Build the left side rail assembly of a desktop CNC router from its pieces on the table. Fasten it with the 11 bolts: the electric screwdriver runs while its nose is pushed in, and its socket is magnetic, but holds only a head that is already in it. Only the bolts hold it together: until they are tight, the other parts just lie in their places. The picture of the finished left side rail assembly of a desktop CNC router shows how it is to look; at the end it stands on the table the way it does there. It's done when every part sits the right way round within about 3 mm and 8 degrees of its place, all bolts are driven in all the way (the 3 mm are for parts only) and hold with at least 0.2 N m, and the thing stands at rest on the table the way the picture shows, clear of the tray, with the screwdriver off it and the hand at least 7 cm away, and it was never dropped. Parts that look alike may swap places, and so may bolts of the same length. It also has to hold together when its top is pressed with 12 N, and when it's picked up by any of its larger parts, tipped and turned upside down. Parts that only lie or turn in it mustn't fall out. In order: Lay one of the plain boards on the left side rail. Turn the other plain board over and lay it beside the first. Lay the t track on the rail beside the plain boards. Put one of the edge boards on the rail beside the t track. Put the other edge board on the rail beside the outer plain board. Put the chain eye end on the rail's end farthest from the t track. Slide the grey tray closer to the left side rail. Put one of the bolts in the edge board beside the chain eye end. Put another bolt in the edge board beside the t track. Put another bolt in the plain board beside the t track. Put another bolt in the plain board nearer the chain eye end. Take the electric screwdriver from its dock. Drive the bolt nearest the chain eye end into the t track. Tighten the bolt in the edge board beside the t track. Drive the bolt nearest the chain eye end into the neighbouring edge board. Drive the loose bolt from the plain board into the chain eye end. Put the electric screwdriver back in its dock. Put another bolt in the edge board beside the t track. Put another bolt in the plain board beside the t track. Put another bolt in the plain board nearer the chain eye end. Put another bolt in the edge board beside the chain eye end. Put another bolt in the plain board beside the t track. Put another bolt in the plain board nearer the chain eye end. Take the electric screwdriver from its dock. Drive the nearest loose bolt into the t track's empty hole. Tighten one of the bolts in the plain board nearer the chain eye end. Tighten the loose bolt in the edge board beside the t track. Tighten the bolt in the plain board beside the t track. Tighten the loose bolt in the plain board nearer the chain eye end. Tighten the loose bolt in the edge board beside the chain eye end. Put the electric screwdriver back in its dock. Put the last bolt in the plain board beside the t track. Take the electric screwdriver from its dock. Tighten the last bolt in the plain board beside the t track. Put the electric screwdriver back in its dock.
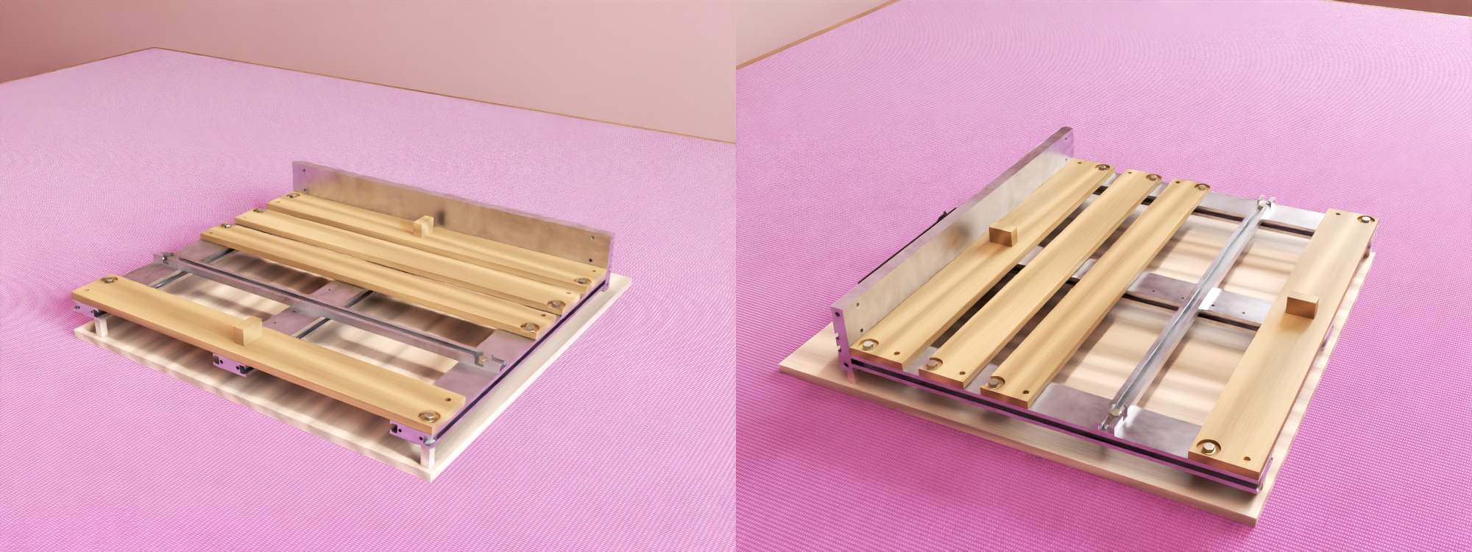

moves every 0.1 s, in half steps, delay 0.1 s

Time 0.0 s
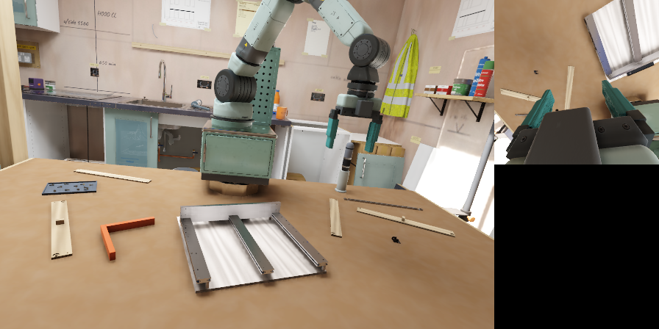C516 R569534428500600500400500494094e523428477

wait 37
R501496504
R504486511500502500500
R511496528500504500500
R519524547500508500500
R524550564500510500460
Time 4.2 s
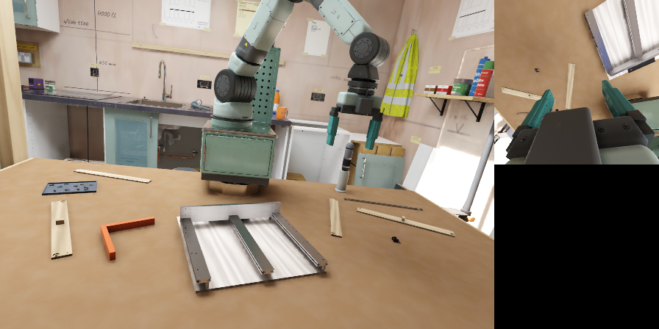C516 R570534432500600500400500497094e523427479

R526566571500512500460
R525574574500512500460
R522578573500512500460
R522578571500510500472
R524576570500510500500
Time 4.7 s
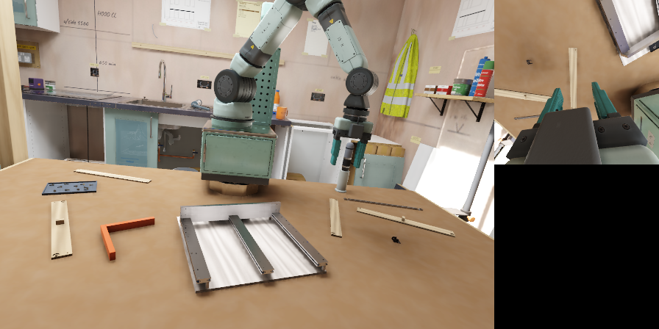C516 R577552451499600500400499507050e533431482

R524576570500512500500
R522576566499512498500
R522578566501510498500
R524578566502510499500
R521576563500510500500
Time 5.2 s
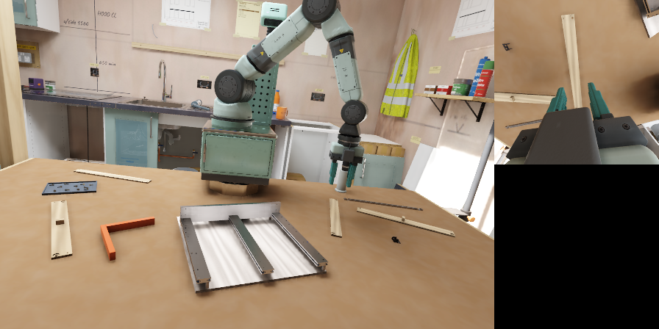C516 R583574470500600500402500518044e549441486

R520570557500510500500
R517564547500508500500
R514558538500506500500
R508546525
R504536511
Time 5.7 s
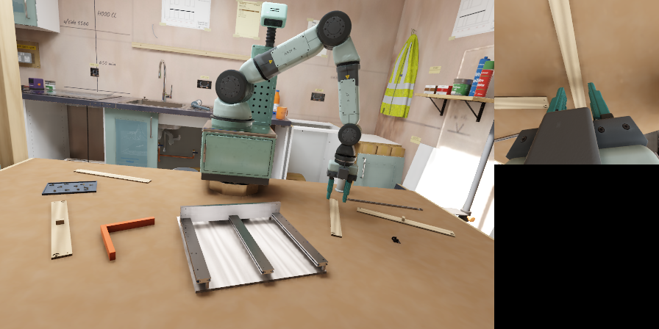C516 R588591483499600500403499525044e563454493

R503522503
hold
R500502500
hold
hold
hold
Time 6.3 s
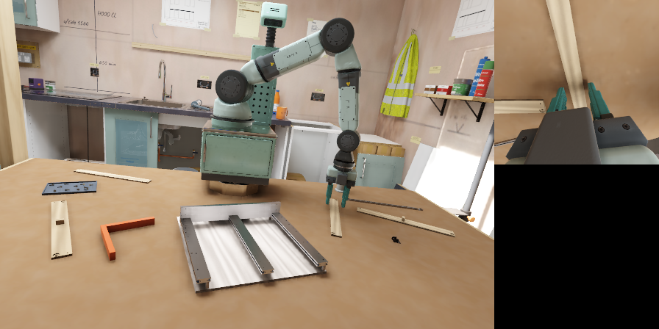C516 R588595484499600500403499525044e566459493

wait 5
R500502500
R501508498499502498500
R501512498
R500512500
R500512500
R502512499
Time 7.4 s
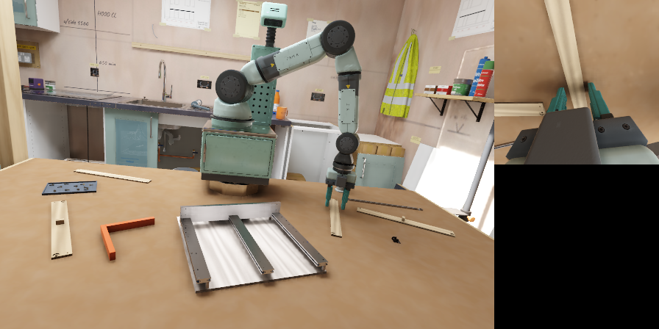C516 R588598484500600500403500526044e566460492

R502510499
R500506500
R500504500
hold
R500500500
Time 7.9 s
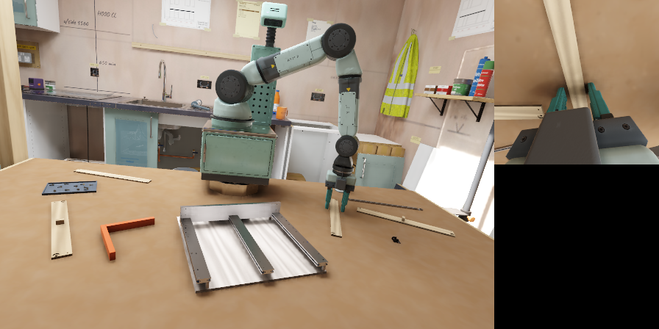C516 R588600483500600500403500526044e567462492

hold
R500500500500500500460
R500500500500500500460
R500500500500500500460
R500500500500500500460
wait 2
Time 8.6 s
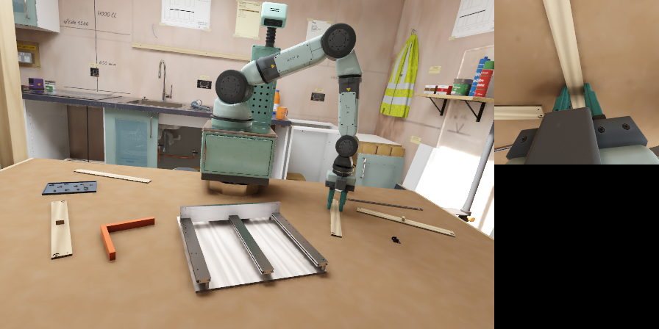C516 R588600483500600500403500526029e567462492

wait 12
R500496500
R498478501
R496458495
R488442481500506500500
R474438464500514500500
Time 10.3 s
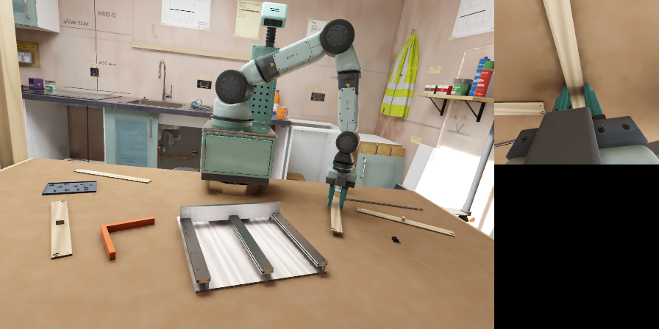C516 R588595483500600500403500526029e565458492

R458448440500522500500
R446464420500528500500
R439482412501530502500
R437492411501530502500
R431496412500532500500
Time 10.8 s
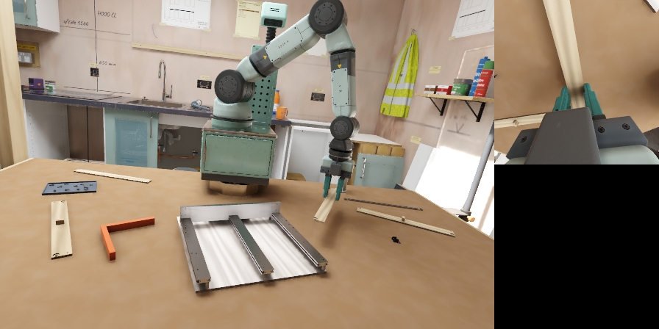C516 R577584466500600500411500545029e554448482

R429496417500532500500
R420498422498534501500
R414498432498534501500
R410498440500534500500
R405498443500534500500
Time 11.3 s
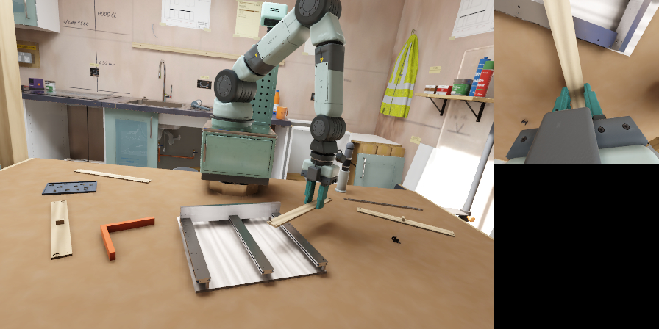C516 R556583445500600500429500570029e541446465

R403498450501534502500
R402500455501532502500
R406504460500530500500
R412508464498528501500
R428512470498524501500
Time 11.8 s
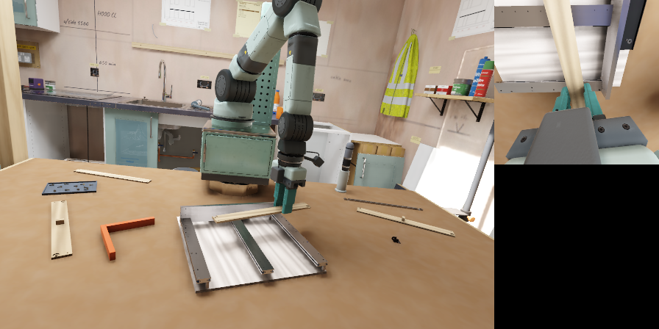C516 R531583432500600500453500588029e523446453

R442516476501518502500
R466522485500510500500
R486524494500504500500
R498516499
hold
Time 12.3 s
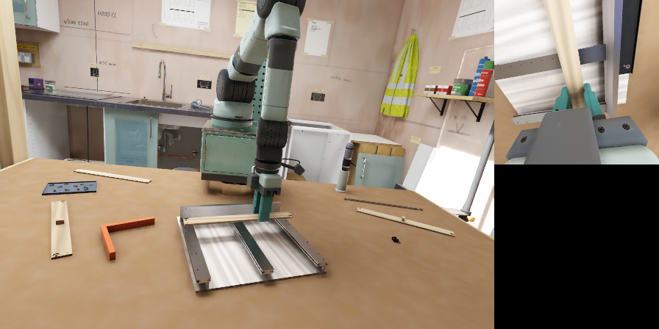C516 R518588426500600500466500594029e515450445

hold
hold
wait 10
R500508500
R499520498498502501500
R499518498
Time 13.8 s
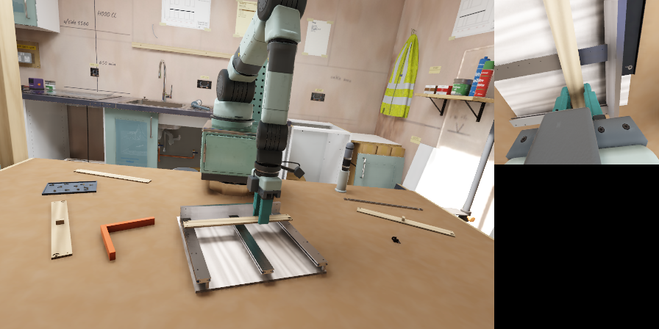C516 R518590426500600500466500594029e515451444

hold
hold
hold
R500500500
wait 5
R500502500
hold
R500502500
R500502500
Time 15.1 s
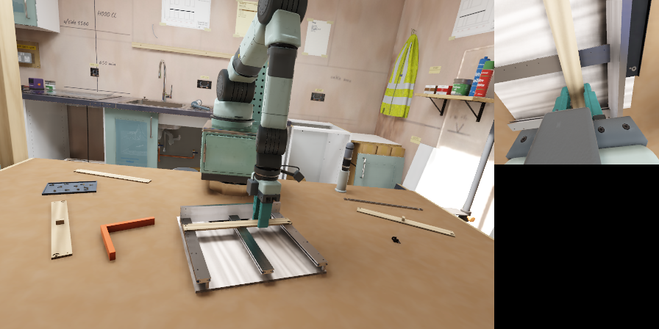C516 R518592426500600499467501594029e515453443

R500504500
R500504500
hold
hold
hold
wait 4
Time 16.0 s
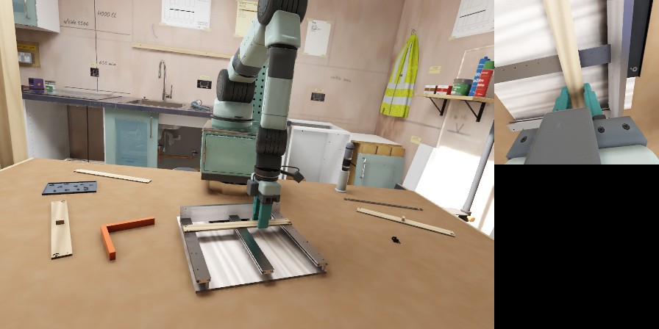C516 R518592426500600499466501594029e515453442

hold
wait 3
R500502500500500500514
R500502500500500500509
hold
hold
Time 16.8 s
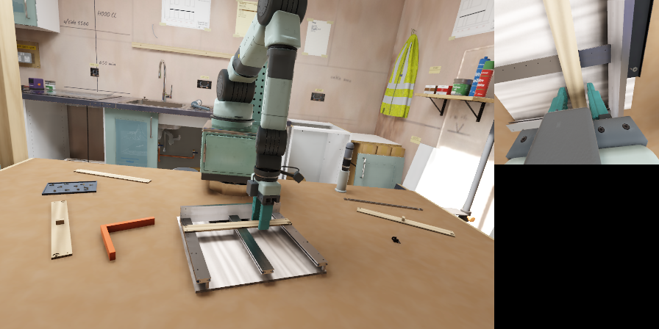C516 R518592426500600499466501594043e515454442

R500500500
hold
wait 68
R499496498
R493482496
R479470492500502500505
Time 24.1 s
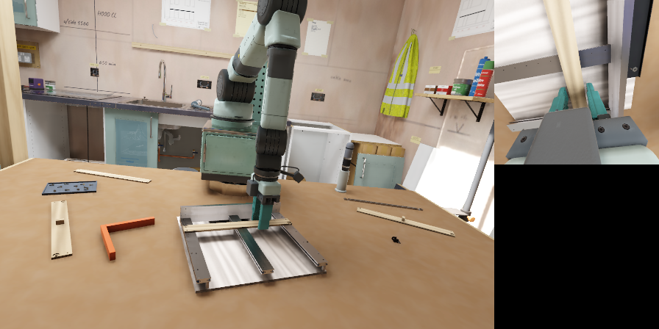C516 R518592426500600499466501594038e515453442

R450472482500504500500
R424480471500506500500
R407490464502506499500
R398494460502508499500
R395496459500508500500
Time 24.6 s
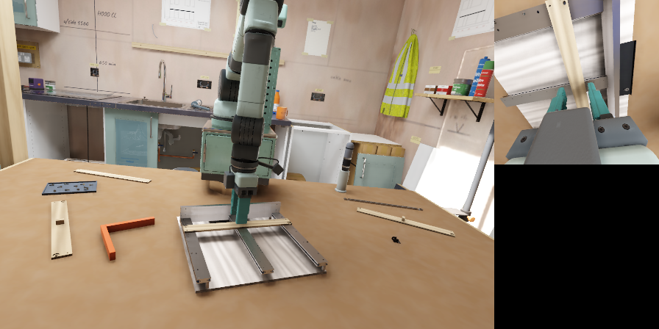C516 R500586419500600500471500596043e503449442

R396496461500506500500
R394496468501506502500
R392498475501508502500
R397500484500508500500
R393504493500508500500
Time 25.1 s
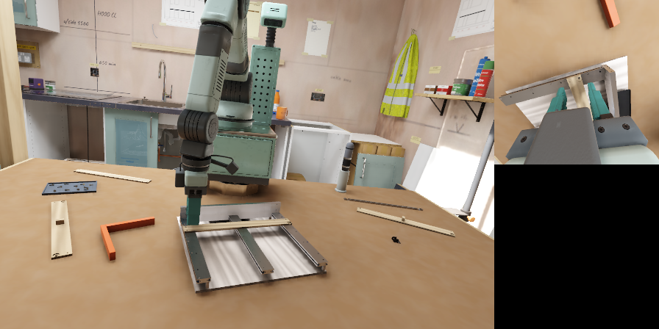C516 R471585410500600500477500597043e483451440

R392504504500508500500
R387504514498508501500
R393504527500508500500
R392502535500508500500
R397500546500508500500
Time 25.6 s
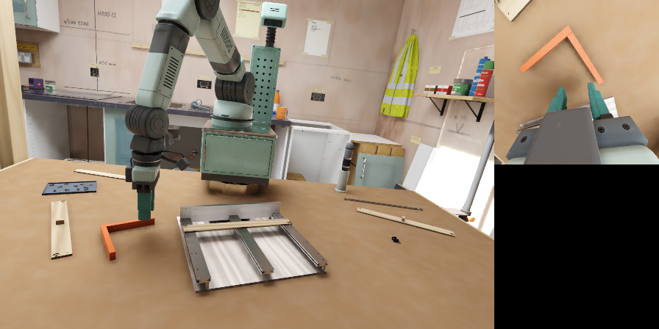C516 R442586414500600500485500599043e462453443

R403500553501508502500
R406502560501508502500
R415504564500506500500
R412502567500506500500
R416500566500508500500
